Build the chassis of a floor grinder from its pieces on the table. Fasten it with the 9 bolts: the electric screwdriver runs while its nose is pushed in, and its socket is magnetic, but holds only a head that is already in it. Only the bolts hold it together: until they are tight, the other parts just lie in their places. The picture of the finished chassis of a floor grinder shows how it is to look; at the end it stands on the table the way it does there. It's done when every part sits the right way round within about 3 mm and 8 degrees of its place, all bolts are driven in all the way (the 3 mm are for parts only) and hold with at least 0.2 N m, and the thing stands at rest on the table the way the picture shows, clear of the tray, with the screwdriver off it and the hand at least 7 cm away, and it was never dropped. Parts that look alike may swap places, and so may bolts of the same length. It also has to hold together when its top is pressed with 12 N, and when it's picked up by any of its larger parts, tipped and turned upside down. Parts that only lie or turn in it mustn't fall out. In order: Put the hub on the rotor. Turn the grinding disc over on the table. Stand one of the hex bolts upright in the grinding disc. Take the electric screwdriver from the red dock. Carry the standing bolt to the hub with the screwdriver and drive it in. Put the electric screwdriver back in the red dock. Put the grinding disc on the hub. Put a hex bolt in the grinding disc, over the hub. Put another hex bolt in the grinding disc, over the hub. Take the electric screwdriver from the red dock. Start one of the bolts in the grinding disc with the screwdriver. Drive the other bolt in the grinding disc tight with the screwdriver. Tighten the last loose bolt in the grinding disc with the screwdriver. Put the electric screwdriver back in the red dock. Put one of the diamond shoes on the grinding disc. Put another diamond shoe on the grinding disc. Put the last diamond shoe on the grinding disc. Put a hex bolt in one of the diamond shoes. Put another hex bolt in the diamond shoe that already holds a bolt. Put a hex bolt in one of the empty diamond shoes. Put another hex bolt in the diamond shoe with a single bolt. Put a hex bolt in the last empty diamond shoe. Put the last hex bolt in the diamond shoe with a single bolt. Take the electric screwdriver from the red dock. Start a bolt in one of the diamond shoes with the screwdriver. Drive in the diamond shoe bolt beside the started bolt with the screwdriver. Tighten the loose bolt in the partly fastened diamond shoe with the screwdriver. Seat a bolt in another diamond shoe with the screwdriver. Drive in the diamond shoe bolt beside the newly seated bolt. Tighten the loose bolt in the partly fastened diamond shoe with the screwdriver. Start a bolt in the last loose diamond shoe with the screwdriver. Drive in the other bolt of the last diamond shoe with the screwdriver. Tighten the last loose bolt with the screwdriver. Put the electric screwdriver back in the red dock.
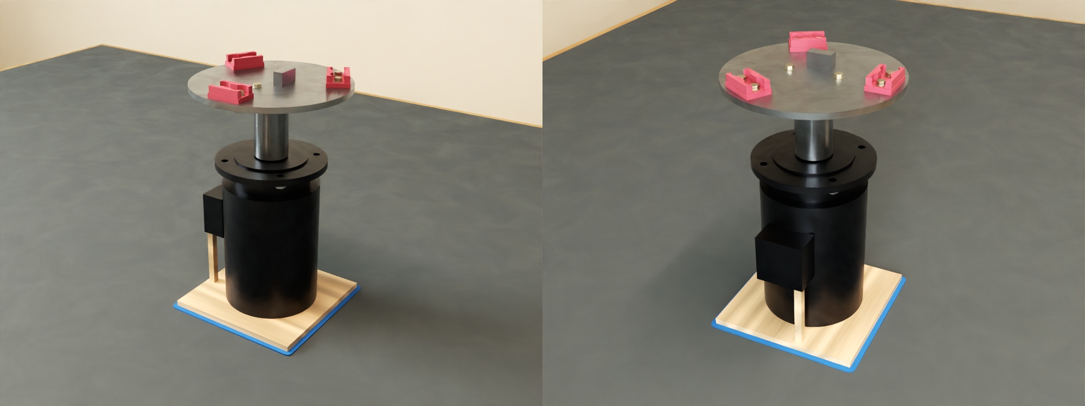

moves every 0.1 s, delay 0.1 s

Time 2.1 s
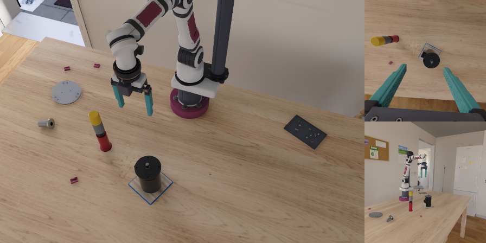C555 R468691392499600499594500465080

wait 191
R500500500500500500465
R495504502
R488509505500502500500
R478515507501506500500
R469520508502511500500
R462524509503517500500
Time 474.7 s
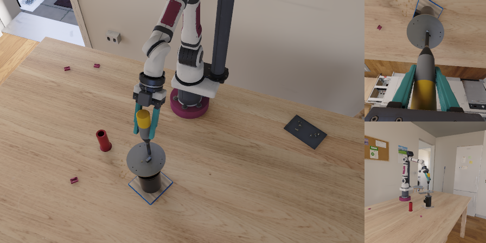C555 R474698374480586453593501463037

hold
R500501500
R500501500
hold
R500500500
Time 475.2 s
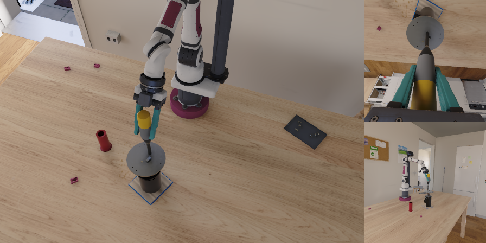C555 R474699374481586453593501463037

hold
hold
R500500500
hold
R500501500
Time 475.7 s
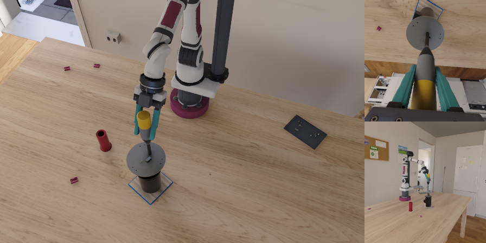C555 R474700374481586454593501463037

hold
R500502500
R500503500
hold
hold
hold
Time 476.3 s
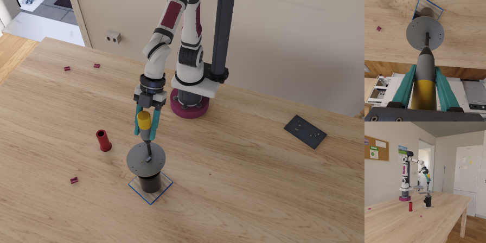C555 R474700374481586453593501463037

R500501500
R500500500
hold
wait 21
R500502500
R500503500
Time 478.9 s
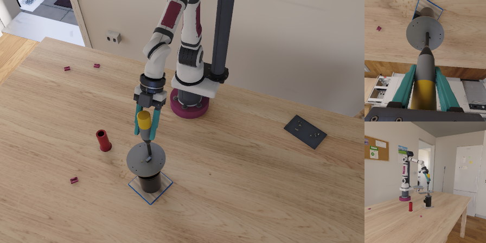C555 R474700374481586453593501463037

hold
hold
R500503500
hold
hold
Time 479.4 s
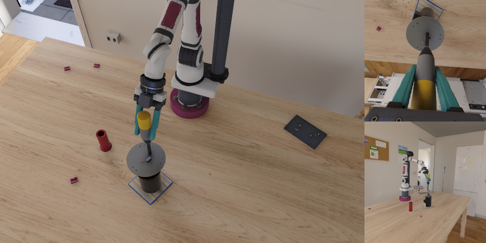C555 R474701374480586453593501463037

R500503500
hold
hold
R500503500
hold
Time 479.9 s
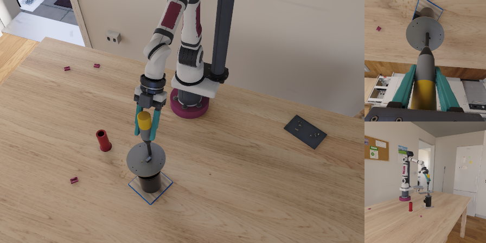C555 R474701374480586453593501463037

hold
R500503500
hold
hold
R500503500
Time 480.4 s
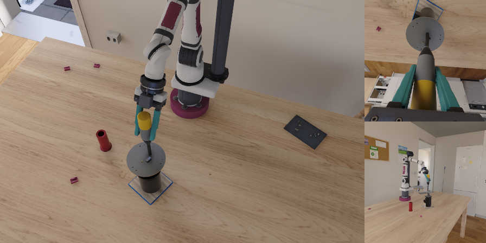C555 R474701374480586453593501463037

hold
hold
R500503500
hold
hold
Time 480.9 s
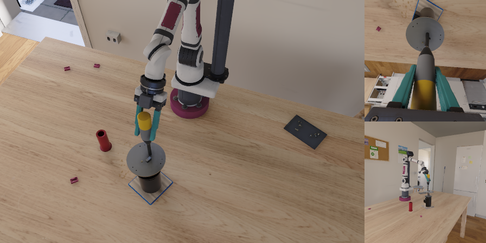C555 R474701374480586453593501463037

R500503500
hold
hold
R500503500
hold
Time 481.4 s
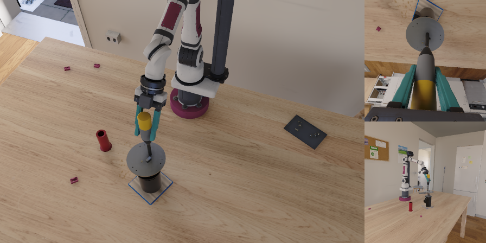C555 R474701374480586453593501463037

R500504500
hold
hold
hold
hold
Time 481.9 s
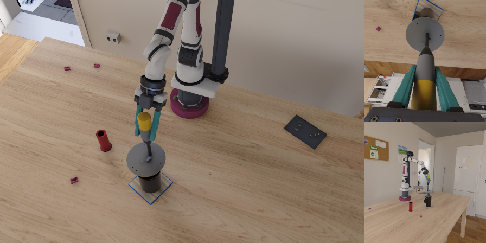C555 R474702374480586453593501463037

hold
hold
hold
hold
R500504500
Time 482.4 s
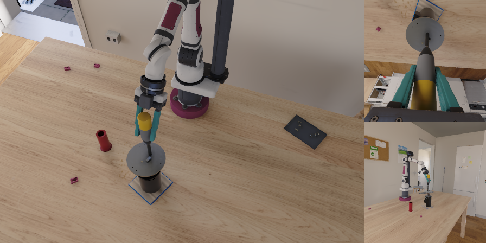C555 R474702374480586453593501463037

hold
R500503500
hold
hold
hold
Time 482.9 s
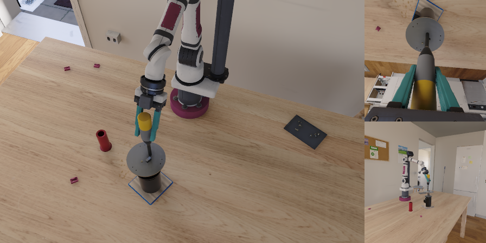C555 R474702374481586453593501463037

R500504500
R500503500
R500500500
R500499500
R500501500
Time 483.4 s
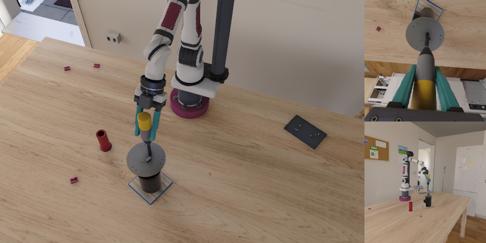C555 R474701374480586453593501463037

R500503500
hold
R500503500
hold
R500503500
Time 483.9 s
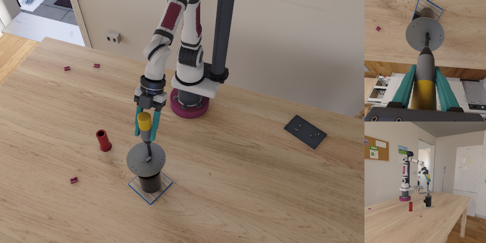C555 R474702374480586453593501463037

hold
hold
hold
hold
hold
